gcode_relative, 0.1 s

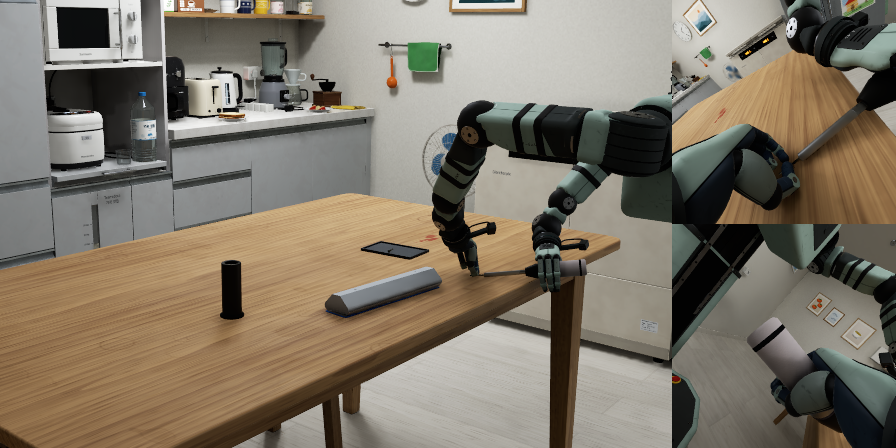R 329 -94 754, -34 40 -85, -27 82 50, 0, tips 13 40 101, 18 43 103, 4 36 101, -10 39 99. L 501 -42 760, -27 -15 -95, -47 88 0, 0, tips 15 -33 89, 15 -48 92, 5 -37 61, -9 -34 55. Base. Camera -448 1658 1326, 61 -76 -23, -78 -63 1

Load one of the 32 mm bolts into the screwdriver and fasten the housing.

T2 G91 G1 X0.0 Y0.0 Z0.0 A0.0 B0.0 C0.0 S0.9
T2 M100 (thumb) -0.2 1.0 0.3
T2 M100 (middle) 0.0 0.2 1.0
